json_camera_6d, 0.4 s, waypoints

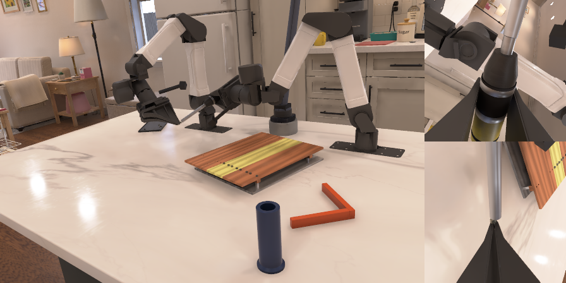R -116 -66 1193, 53 77 -36, 17 -51 -84, 2. L 5 -148 1237, -47 -20 86, -44 -79 -42, 31. Camera 411, -10 -94 -32
{"right": {"position": [-0.116, -0.066, 1.193], "rotation": [0.834, -0.381, 0.399, 0.170, -0.511, -0.843], "gripper": 0.002}, "left": {"position": [0.005, -0.148, 1.237], "rotation": [-0.767, 0.574, -0.286, -0.436, -0.794, -0.424], "gripper": 0.031}}

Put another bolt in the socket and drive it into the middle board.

{"right": {"position": [-0.115, -0.068, 1.193], "rotation": [0.836, -0.376, 0.400, 0.173, -0.511, -0.842], "gripper": 0.000}, "left": {"position": [0.005, -0.148, 1.237], "rotation": [-0.763, 0.581, -0.285, -0.442, -0.789, -0.426], "gripper": 0.026}}
